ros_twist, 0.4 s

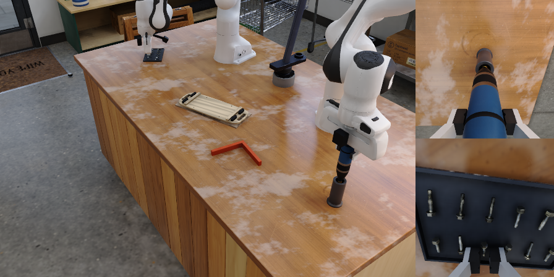R 377 -629 15, 2 -1 -100, 45 89 0, 9. L 379 659 207, 0 1 -100, 1 100 1, 37. Camera 1173 1180 917, -43 -67 -60, -84 55 -2

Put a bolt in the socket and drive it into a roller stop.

right_twist: {linear: {x: 0.000, y: 0.000, z: 0.000}, angular: {x: 0.00, y: 0.00, z: 0.00}}
right_gripper: {position: 0.010}
left_twist: {linear: {x: 0.001, y: 0.000, z: 0.133}, angular: {x: 0.00, y: 0.00, z: 0.00}}
left_gripper: {position: 0.000}
